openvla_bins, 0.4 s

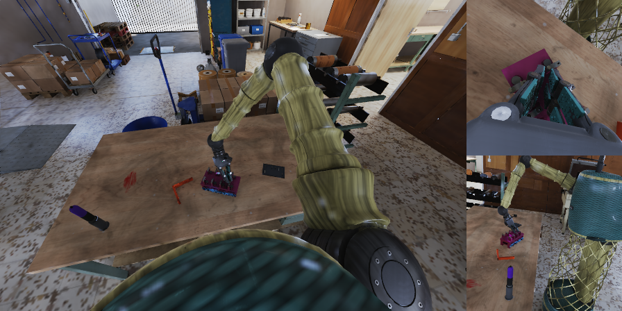R -33 132 899, 27 91 30, -86 37 -35, 12. Base. Head -27 47. Camera 1614, 0 -68 -73

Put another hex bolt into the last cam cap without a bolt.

128 121 119 128 127 127 26 128 128 128 128 128
